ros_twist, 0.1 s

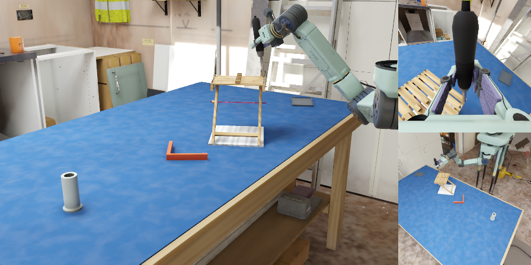R 804 -371 327, 76 -50 -42, -48 -86 15, 28. Base. Camera 28 1085 529, 56 -77 -32, -81 -58 -1

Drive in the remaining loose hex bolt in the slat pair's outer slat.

twist: {linear: {x: 0.055, y: 0.030, z: -0.004}, angular: {x: -0.24, y: 0.45, z: -0.01}}
gripper: {position: 0.001}
cmd_vel: {linear: {x: 0.000, y: 0.000}, angular: {z: 0.00}}
